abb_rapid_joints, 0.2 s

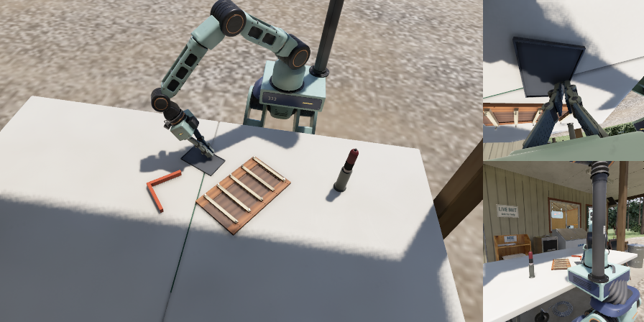R joints 49 50 -2 89 24 72 25, 380 -267 30, -1 58 -81, -100 -1 0, 6. Torso joints 280. Base. Camera 1290 -49 1035, -66 -6 -75, -15 99 5
MoveAbsJ [49.3,50.3,-1.9,88.6,23.6,72.3,25.0], vmax, fine, tool0;
g_MoveTo 6.2;
Set_torso [279.7];
Set_base [0.0,0.0,0.0];

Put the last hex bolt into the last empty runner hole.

MoveAbsJ [49.0,48.7,-2.0,88.5,23.5,73.8,25.8], vmax, fine, tool0;
g_MoveTo 3.9;
Set_base [0.0,-0.1,0.0];
